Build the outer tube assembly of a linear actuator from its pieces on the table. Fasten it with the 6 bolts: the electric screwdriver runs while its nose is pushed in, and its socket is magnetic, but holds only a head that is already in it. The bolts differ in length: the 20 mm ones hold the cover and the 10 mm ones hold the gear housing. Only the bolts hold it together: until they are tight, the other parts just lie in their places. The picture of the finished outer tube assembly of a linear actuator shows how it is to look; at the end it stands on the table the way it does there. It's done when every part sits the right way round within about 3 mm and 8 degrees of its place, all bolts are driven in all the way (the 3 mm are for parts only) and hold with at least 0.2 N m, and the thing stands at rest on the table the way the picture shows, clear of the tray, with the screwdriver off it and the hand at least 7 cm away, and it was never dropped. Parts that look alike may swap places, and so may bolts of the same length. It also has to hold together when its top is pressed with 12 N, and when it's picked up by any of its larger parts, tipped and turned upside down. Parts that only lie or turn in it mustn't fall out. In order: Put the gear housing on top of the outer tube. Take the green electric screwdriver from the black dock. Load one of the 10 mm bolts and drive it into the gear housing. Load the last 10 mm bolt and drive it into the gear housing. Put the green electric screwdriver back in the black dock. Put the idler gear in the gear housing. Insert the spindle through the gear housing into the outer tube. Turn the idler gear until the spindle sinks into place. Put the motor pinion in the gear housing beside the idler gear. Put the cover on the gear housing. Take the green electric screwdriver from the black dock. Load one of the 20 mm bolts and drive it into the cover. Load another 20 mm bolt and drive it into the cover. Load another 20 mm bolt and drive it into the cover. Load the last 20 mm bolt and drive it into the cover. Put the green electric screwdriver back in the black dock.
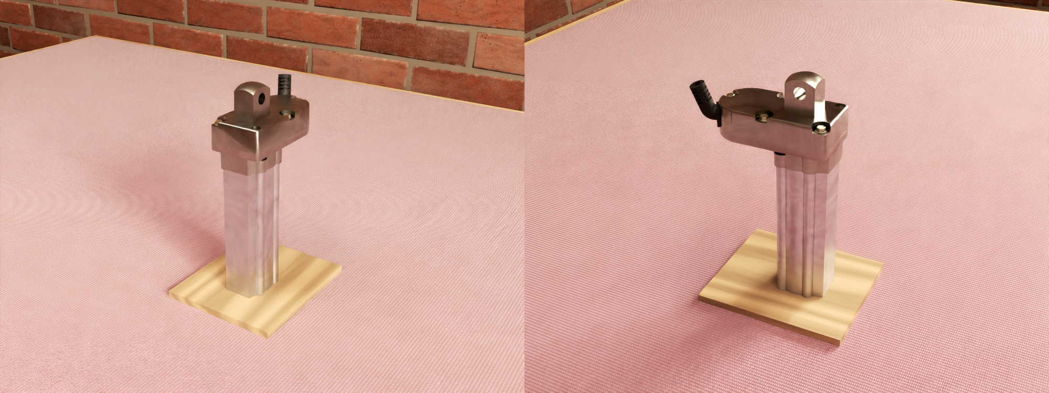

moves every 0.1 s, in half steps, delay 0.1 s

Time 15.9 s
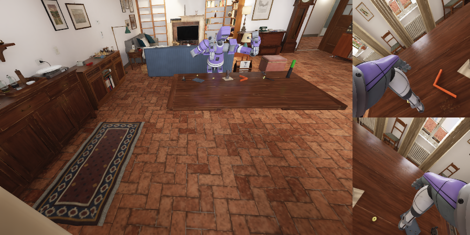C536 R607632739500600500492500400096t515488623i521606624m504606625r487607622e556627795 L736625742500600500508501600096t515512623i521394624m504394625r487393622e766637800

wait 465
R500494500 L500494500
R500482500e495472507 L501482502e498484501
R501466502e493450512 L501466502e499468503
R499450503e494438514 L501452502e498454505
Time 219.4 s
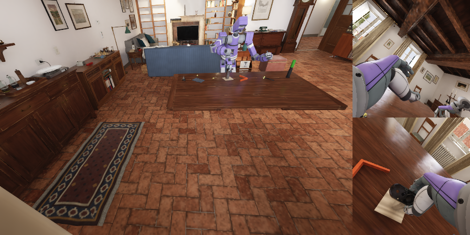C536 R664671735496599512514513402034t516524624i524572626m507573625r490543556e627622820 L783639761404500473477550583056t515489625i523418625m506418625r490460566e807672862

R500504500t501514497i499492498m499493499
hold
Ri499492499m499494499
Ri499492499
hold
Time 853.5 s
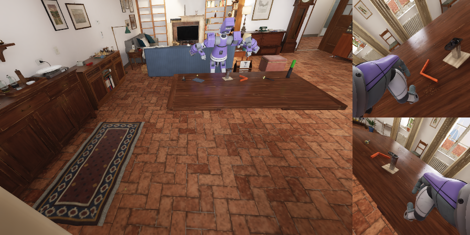C536 R593654799517599497528492404017t517525606i517569607m506544574r490540566e557644886 L729644765500600499507501600017t517476607i517431608m506456574r490460566e782635828

R521476456500500504500
R516478465500502504500
R517478467500502504500e481430461
R513480467500502504500e489450459
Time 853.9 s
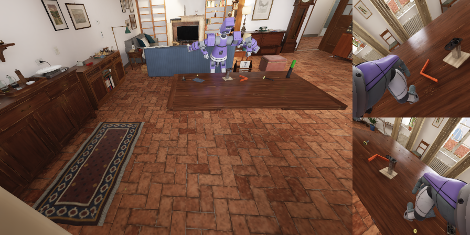C536 R599649789514599498530494405017t517525606i517569607m506544574r490540566e548626874 L729644765500600499507501600017t517476607i517431608m506456574r490460566e782635828

R508478467501506506500 Le503496501
R504474467502510508500
R504472467501510511500
R503474470501508511500
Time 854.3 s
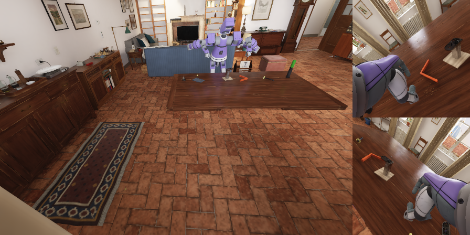C536 R601644783509600499526496404017t517525606i517569607m506544574r490540566e548621863 L729643765500600499507501600017t517476607i517431608m506456574r490460566e783635828

R499474471501510511500
R497480477501510511500
R498490487
R499496498
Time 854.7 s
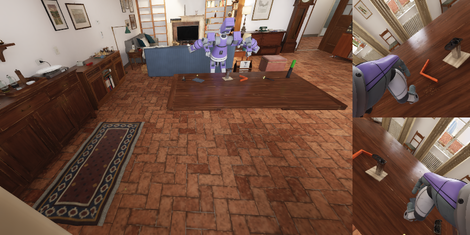C536 R600639776501600500518499402017t517525606i517569607m506544574r490540566e552626850 L729644765500600499507501600017t517476607i517431608m506456574r490460566e783635828

hold
hold
hold
hold
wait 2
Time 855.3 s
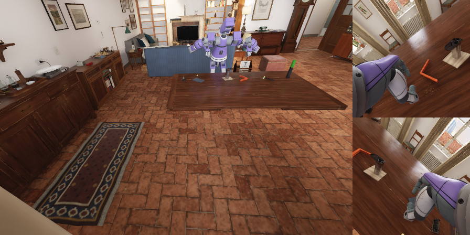C536 R600638776500600499518499402017t517525606i517569607m506544574r490540566e552626849 L729644765500600499507501600017t517476607i517431608m506456574r490460566e783635828

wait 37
B500499500
B500497500
B500496500
B500495500
B499494500
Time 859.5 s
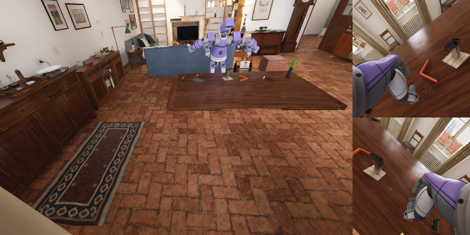C536 R599638776500600499518499402017t517525606i517569607m506544574r490540566e551626849 L728644765500600499507501600017t517476607i517431608m506456574r490460566e782635828

B499492500
B500491500
B500490500
B499489500
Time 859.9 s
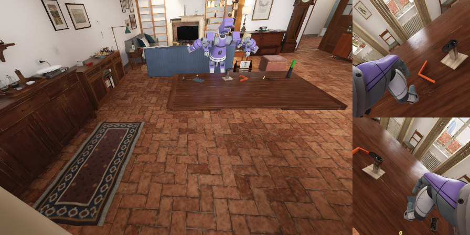C536 R596638776500600499518499402017t517525606i517569607m506544574r490540566e548626850 L725643766500600499507501600017t517476607i517431608m506456574r490460566e779635829

B499488500
B499487500
B499486500
B499484500
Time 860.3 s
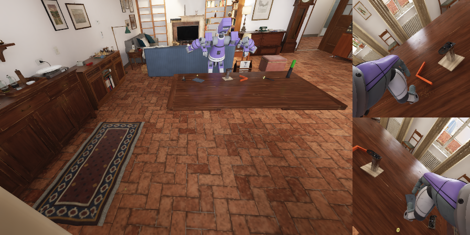C536 R590638777500600499518499402017t517525606i517569607m506544574r490540566e543626851 L720644767500600499507501600017t517476607i517431608m506456574r490460566e774635830

B500483500
B500482500
B499481500
B499480500
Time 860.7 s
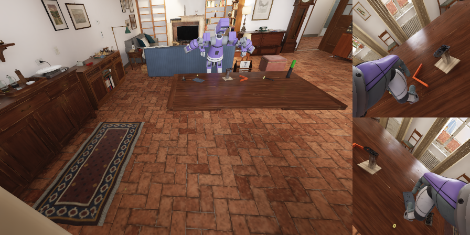C536 R583638778500600499518499402017t517525606i517569607m506544574r490540566e536626851 L712644767500600499507501600017t517476607i517431608m506456574r490460566e767635830

B499479500
B499478500
B498476500
B498476500
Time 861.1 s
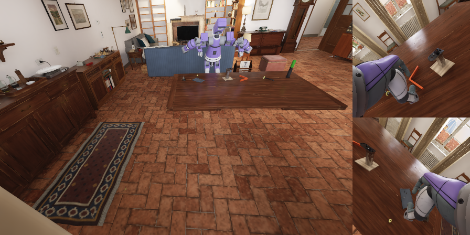C536 R574638779500600499518500402017t517525606i517569607m506544574r490540566e527626852 L703644768500600499507501600017t517476607i517431608m506456574r490460566e758635832

B499475500
B499474500
B499473500
B498472500
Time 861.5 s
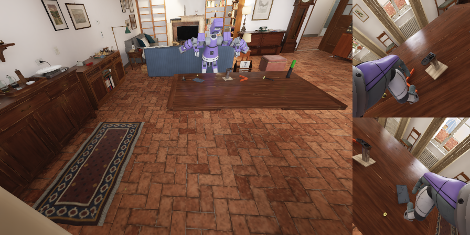C536 R563638780500600499518500402017t517525606i517569607m506544574r490540566e516626854 L692644770500600499507501600017t517476607i517431608m506456574r490460566e747635833

R500500500 B498470500
B498470500
B499469501
B499469501
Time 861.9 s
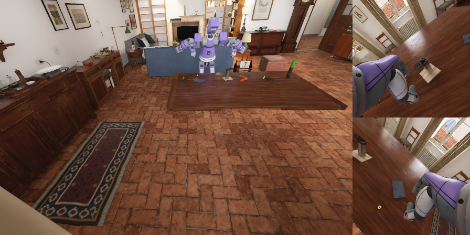C536 R550638782500600499518499402017t517525606i517569607m506544574r490540566e504626856 L680644772500600499507501600017t517476607i517431608m506456574r490460566e735635835

B499468500
B498466500
B498466500
B498466500
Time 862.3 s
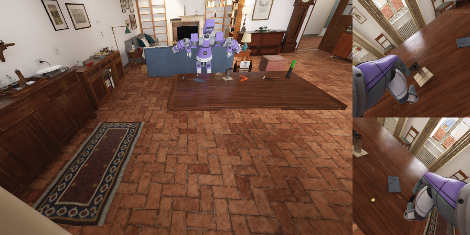C536 R539638783500600499518499402017t517525606i517569607m506544574r490540566e490626857 L668644773500600499507501600017t517476607i517431608m506456574r490460566e721635836

B498465500
B498464500
B498463500
B498463500
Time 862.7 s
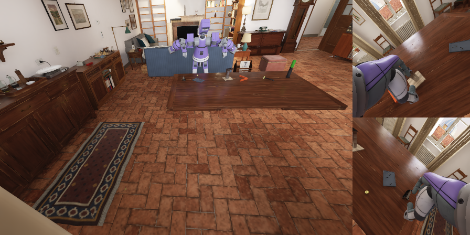C536 R522638785500600499518499402017t517525606i517569607m506544574r490540566e475626859 L651644775500600499507501600017t517476607i517431608m506456574r490460566e706635839

L502500499 B498462500
B498462500
B498461500
B498460500
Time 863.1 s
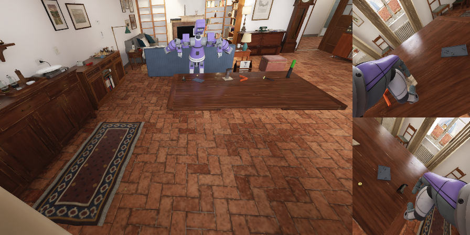C536 R506638788500600499518499402017t517525606i517569607m506544574r490540566e460626861 L635644777500600499507501600017t517476607i517431608m506456574r490460566e690635841

B498460500
B498459500
B498459500
B498459500
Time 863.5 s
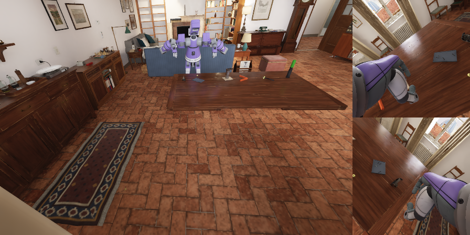C536 R488638790500600499518499402017t517525606i517569607m506544574r490540566e442626863 L618644780500600499507501600017t517476607i517431608m506456574r490460566e673635843

B498459500
B498459500
B498458501
B498457501
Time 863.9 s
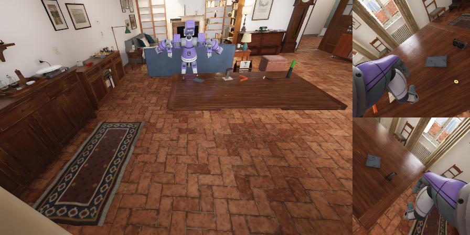C536 R471638792500600499518499402017t517525606i517569607m506544574r490540566e425626865 L600644782500600499507501600017t517476607i517431608m506456574r490460566e656635845

B498458500
B497459500
B497458500
B498457500
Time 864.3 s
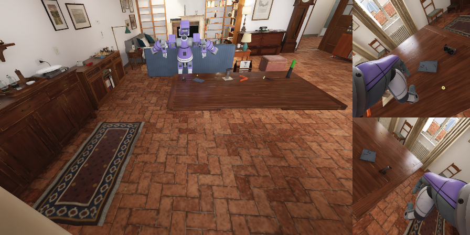C536 R453638794500600499518500402017t517525606i517569607m506544574r490540566e407626868 L583644784500600499507501600017t517476607i517431608m506456574r490460566e638635847

B498457500
B498457500
B498458500
B498457500
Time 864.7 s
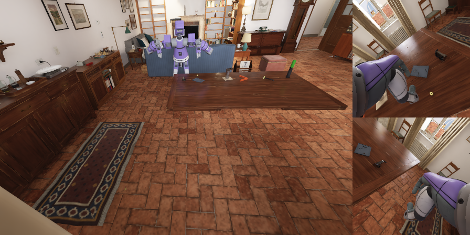C536 R435638796500600499518499402017t517525606i517569607m506544574r490540566e389626870 L564644786500600499507501600017t517476607i517431608m506456574r490460566e620635850

B498457500
B498458500
B497459500
B497459500
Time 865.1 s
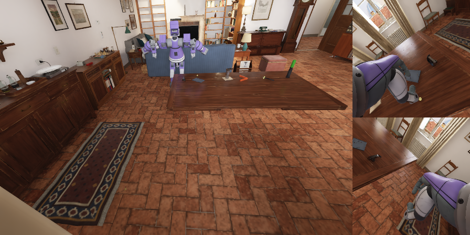C536 R419638798500600499518499402017t517525606i517569607m506544574r490540566e371626872 L548643788500600499507501600017t517476607i517431608m506456574r490460566e602635852

B498458500
B498458500
B498459500
B498460500
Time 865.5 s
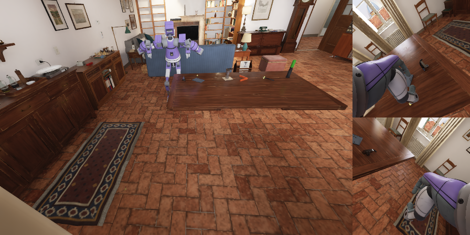C536 R399638801500600499518499402017t517525606i517569607m506544574r490540566e353626874 L528643791500600499507501600017t517476607i517431608m506456574r490460566e584635854

B498460501
B498461501
B498461500
B498461500
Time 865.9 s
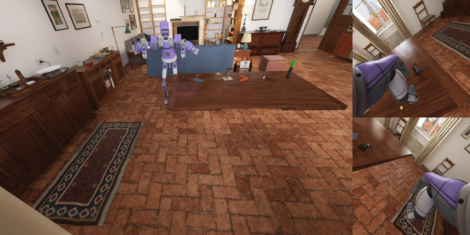C536 R385638803500600499519499402017t517525606i517569607m506544574r490540566e337626876 L514643793500600499506501600017t517476607i517431608m506456574r490460566e567635857

B498462500
B498463500
B498464500
B498463500
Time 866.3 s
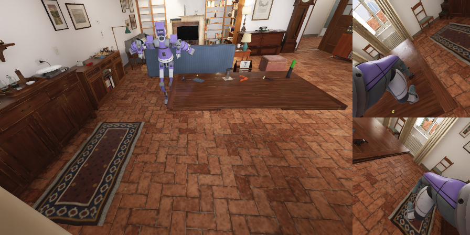C536 R367638805500600499519499402017t517525606i517569607m506544574r490540566e320626878 L496644795500600499506501600017t517476607i517431608m506456574r490460566e551635859

B498464500
B498465500
B498466500
B499467500
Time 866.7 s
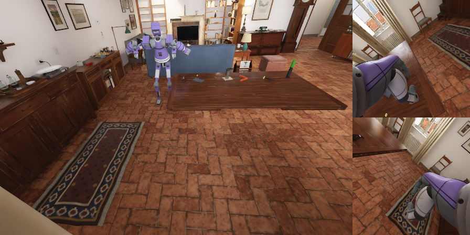C536 R351638807500600499519499402017t517525606i517569607m506544574r490540566e305626880 L481643797500600499506501600017t517476607i517431608m506456574r490460566e535635861

B499468500
B498468500
B498468500
B498469500
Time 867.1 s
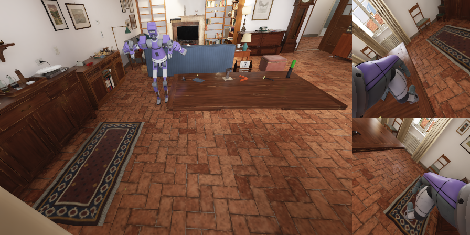C536 R338638809500600500519500402017t517525606i517569607m506544574r490540566e291626882 L467644799500600499506501600017t517476607i517431608m506456574r490460566e522635862

B499470500
B499472500
B499473500
B498474500
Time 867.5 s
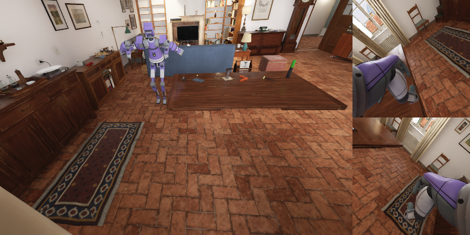C536 R325638810500600499519499402017t517525606i517569607m506544574r490540566e278626884 L454644800500600499506501600017t517476607i517431608m506456574r490460566e509635864

B498475500
B499475500
B499476500
B499477500
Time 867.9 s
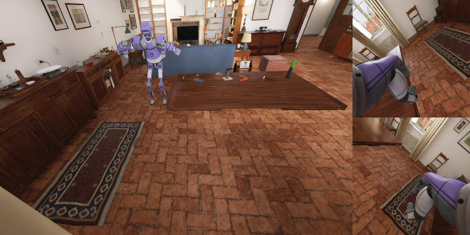C536 R314638812500600499519499402017t517525606i517569607m506544574r490540566e267626885 L444643802500600499506501600017t517476607i517431608m506456574r490460566e498635865

B499479500
B499480500
B499480501
B499481501
